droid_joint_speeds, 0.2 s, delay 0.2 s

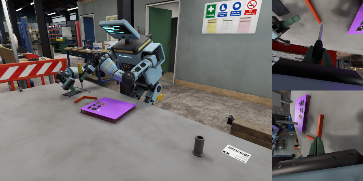R joints 89 19 -42 43 -80 93 -29, 624 -137 63, -20 81 -56, 58 -36 -73, 2. L joints 91 6 -55 98 21 -96 51, 614 -19 202, 71 -13 -69, 18 98 0, 30. Torso joints 370. Base. Camera 1184 1174 523, -66 -68 -32, -71 70 0

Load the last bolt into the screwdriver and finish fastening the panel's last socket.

[-0.17, -0.09, 0.22, 0.04, 0.17, -0.11, -1.29, 1.00, 0.00, 0.00, 0.00, 0.00, 0.00, 0.00, 0.00, 1.00, 0.000, 0.000, 0.000, 0.00]
